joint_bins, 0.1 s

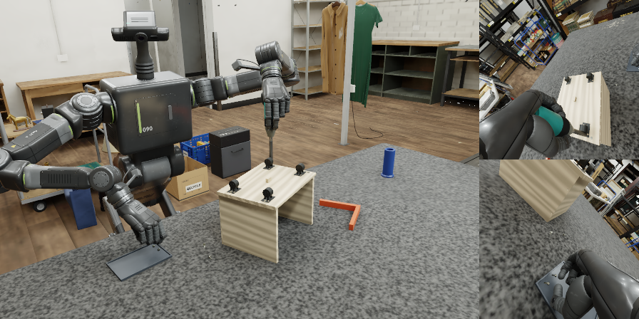R joints 58 64 -69 121 -129 53 -150, 441 -203 23, 0 0 -100, 85 52 0, 2, tips 18 34 106, 18 60 108, 7 43 74, -10 40 66, -21 39 60. L joints 113 57 -81 109 90 -73 26, 492 193 302, 1 -1 -100, -87 50 -1, 28, tips 15 -20 124, 24 -64 125, 6 -64 125, -10 -40 63, -21 -39 55. Torso joints 223. Base. Camera 1324 -484 600, -78 52 -35, 57 82 -4

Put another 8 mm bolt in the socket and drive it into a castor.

128 128 128 128 128 128 128 5 128 128 128 128 128 128 128 128 128 128 128 128 128 128 128 129 128 129 128 129 127 128 37 128 128 128 128 128 128 128 128 128 128 128 127 128 128 127 128 128 128 128
